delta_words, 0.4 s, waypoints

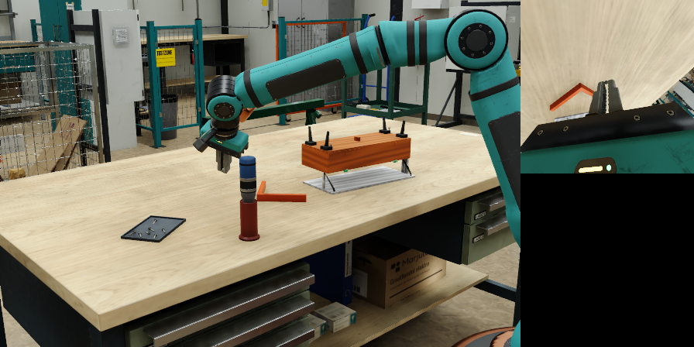R -100 396 1520, -7 86 51, -88 -29 36, 6. Camera 505, 0 26 96, 100 2 0

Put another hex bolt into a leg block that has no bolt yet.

R right 77 up 25 away 60 tipnear 11 cw 20 tipleft 13 close 6
